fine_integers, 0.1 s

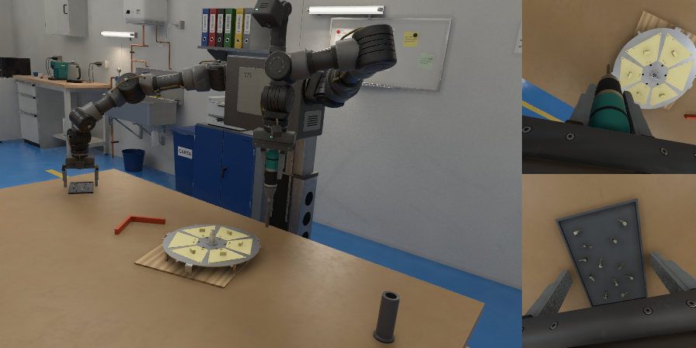R 455 -681 781, 0 0 -100, -85 52 0, 110. L 441 298 1047, 0 0 -100, 42 -91 0, 36. Base. Camera 1362 953 1353, -77 -58 -26, -61 79 7
45529,-68080,78111,15372,-27370,29,11000,44139,29814,104745,30659,6739,21,3562,0,0,0

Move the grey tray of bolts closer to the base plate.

45442,-68080,77388,15373,-27379,35,11000,44106,29788,104881,30705,6718,59,0,6,0,-1
